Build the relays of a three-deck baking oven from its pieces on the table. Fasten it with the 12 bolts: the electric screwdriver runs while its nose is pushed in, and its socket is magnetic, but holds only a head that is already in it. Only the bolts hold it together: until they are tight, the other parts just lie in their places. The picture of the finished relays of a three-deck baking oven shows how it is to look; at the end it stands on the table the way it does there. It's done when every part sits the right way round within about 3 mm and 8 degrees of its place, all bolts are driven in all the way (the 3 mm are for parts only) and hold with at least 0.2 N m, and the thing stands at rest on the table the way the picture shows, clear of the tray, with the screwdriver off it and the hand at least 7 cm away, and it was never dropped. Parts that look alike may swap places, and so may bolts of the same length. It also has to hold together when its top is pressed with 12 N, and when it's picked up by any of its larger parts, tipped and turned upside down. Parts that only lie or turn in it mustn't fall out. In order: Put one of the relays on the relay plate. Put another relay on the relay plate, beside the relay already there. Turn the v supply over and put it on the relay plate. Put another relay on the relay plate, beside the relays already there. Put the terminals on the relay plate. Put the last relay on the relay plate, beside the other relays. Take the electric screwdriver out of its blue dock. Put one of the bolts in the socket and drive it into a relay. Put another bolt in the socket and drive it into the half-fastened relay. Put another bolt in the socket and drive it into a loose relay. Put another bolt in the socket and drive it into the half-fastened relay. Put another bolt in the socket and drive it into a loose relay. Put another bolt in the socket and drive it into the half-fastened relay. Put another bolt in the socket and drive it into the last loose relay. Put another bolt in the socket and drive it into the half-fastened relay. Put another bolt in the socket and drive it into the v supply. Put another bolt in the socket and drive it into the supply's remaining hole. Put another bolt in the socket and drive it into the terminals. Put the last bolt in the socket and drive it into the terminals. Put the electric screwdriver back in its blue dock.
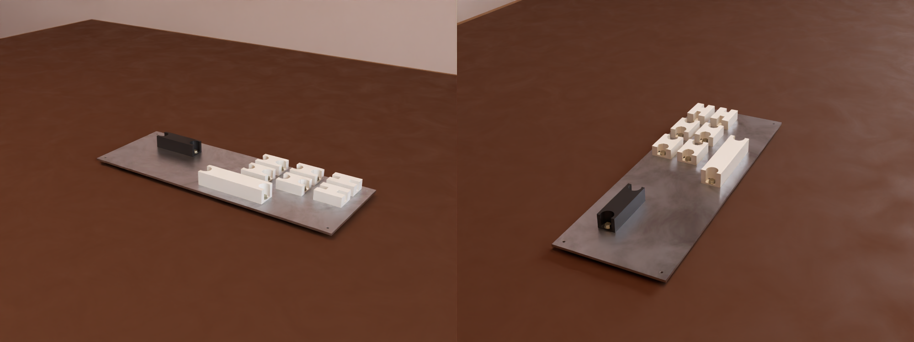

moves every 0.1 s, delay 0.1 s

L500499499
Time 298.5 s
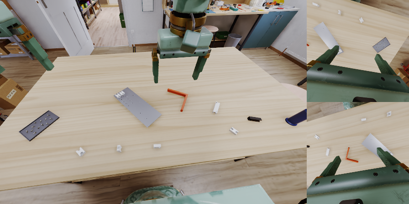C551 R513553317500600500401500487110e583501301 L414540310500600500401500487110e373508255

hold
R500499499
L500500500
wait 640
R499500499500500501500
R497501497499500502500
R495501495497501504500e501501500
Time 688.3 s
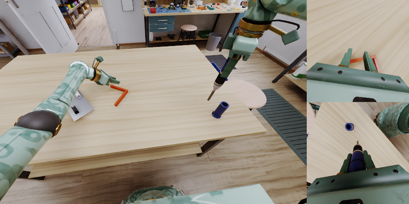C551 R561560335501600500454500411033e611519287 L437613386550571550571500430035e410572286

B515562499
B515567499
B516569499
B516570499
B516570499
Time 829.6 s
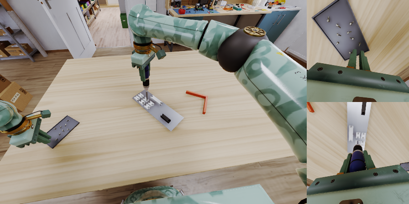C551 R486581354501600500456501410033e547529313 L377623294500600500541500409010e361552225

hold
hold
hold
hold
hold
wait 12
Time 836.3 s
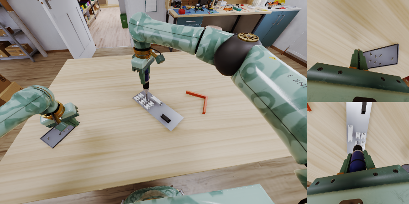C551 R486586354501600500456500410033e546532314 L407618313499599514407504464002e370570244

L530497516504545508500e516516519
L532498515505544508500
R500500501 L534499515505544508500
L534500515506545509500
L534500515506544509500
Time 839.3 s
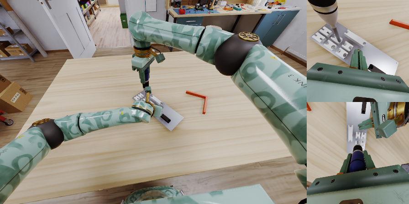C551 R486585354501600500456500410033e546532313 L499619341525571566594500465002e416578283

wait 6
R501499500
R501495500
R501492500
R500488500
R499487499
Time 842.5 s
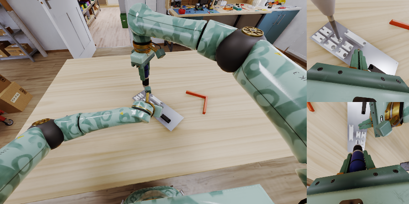C551 R486581354501600500456500410033e545529313 L499619341525571566594500465002e416578283

hold
hold
hold
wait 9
R500500499
R501502499
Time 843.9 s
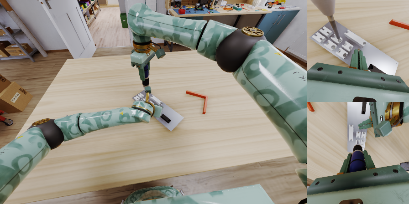C551 R486581354501600500456501410033e545530313 L499619341525571566594500465002e416578283

R502503499
R501503499
R500503499
R500504499
R500503499
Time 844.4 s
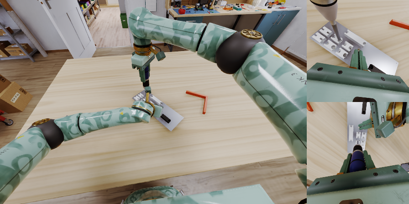C551 R486583354501600500456501410033e546531313 L499619341525571566594500465002e416578283

R500502499
hold
R500500498
hold
R502499499
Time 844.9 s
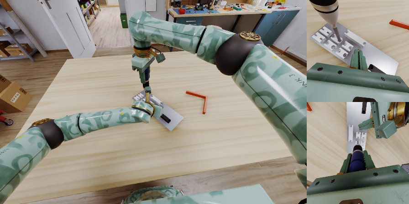C551 R486585354501600500456501410033e546532313 L499619341525571566594500465002e416578283

R501500500
R500499501
R499499501
hold
hold
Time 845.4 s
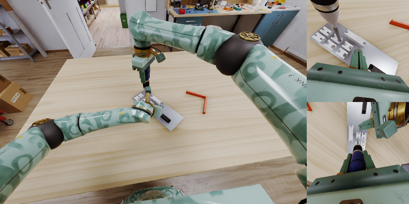C551 R486585355501600500456500410033e546532313 L499619341525571566594500465002e416578283

R499500498
R500501498
R501502499
hold
R500503500
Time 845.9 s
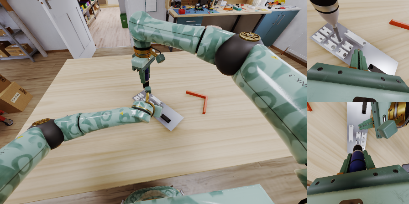C551 R486585354501600501456501410033e546532314 L499619341525571566594500465002e416579283

hold
hold
hold
hold
R501502501
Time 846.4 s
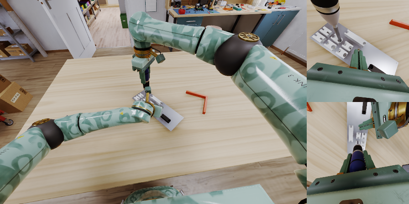C551 R486585354501600500456500410033e546532313 L499619341525571566594500465002e416579283

hold
R500502501
R499502501
R499501500
hold
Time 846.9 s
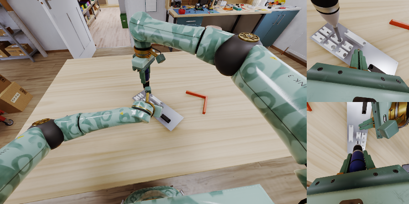C551 R486585355501600500456500410033e545532313 L499619341525571566594500465002e416579283

hold
R500500500
hold
hold
hold
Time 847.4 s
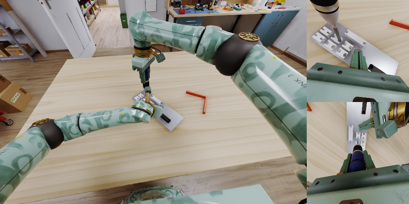C551 R486585354501600499456500410033e546532313 L499619341525571566594500465002e416578283

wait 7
R500500500
R500498500
R500495500
R499491500
R499488499
R499489499
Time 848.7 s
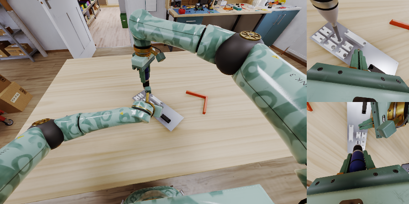C551 R486584354501600500456501410033e546531313 L499619341525571566594500465002e416578282

R500492500
hold
hold
hold
hold
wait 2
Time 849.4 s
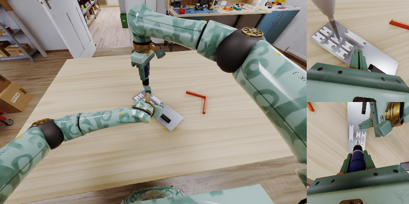C551 R486581355501600500456501410033e545530313 L499619341525571566594500465002e416578283

hold
hold
R501498499
hold
R500498499
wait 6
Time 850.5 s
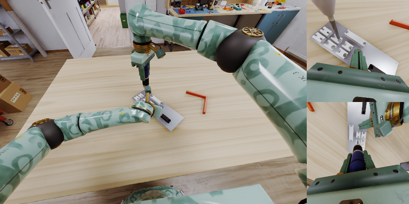C551 R486581355501600500456500410033e545530313 L499619341525571566594500465002e416578283

hold
hold
hold
hold
hold
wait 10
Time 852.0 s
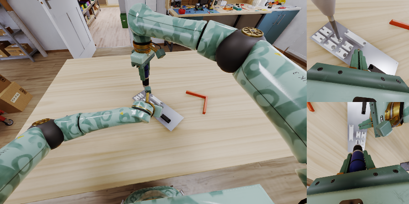C551 R486581355501600500456500410033e545530313 L499619341525571566594500465002e416578283

hold
hold
hold
hold
hold
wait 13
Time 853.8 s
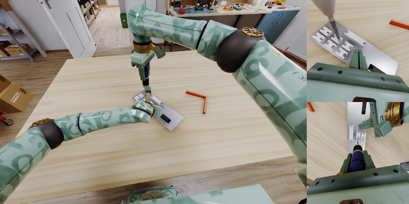C551 R486581355501600500456500410033e545530313 L499619341525571566594500465002e416578283

hold
hold
hold
hold
hold
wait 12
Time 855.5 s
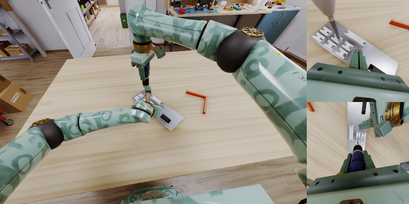C551 R486581355501600500456500410033e545530313 L499619341525571566594500465002e416578283

hold
hold
hold
hold
hold
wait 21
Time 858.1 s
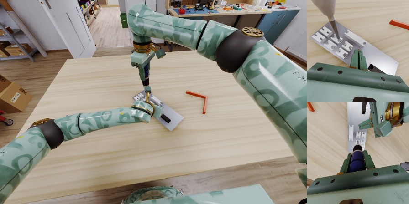C551 R486581355501600500456500410033e545530313 L499619341525571566594500465002e416578283

hold
hold
hold
hold
hold
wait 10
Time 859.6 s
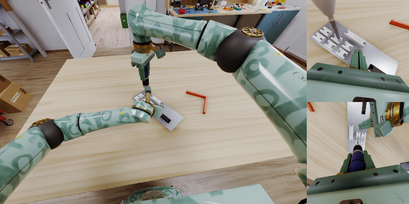C551 R486581355501600500456500410033e545530313 L499619341525571566594500465002e416578283

hold
hold
hold
hold
hold
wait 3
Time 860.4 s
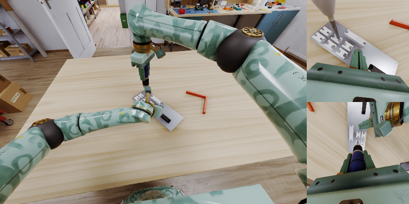C551 R486581355501600500456500410033e545530313 L499619341525571566594500465002e416578283

hold
hold
hold
hold
hold
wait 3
